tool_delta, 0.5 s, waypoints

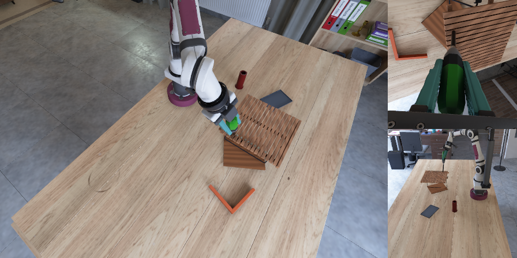R 118 435 260, 46 89 6, 65 -38 66, 31. Camera 725, 0 87 50, 100 0 0

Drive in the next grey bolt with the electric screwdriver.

R495503488499499500469
